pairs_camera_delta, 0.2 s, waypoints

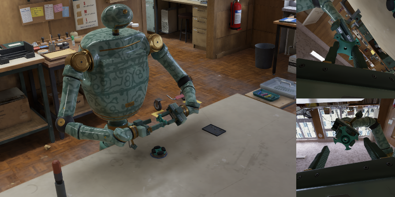R 33 123 1813, 79 -29 54, -59 -13 80, 88. L 72 111 1841, -79 30 -53, 53 77 -36, 36. Base. Camera 1797, -4 -91 -41

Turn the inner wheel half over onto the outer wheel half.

R: position x=+0 y=+0 z=+0 | L: position x=-7 y=+0 z=-5 rotation rx=-1.3 ry=-0.4 rz=+0.8 grip=-4 | base forward=+0 left=+0 turn_left=+0.0
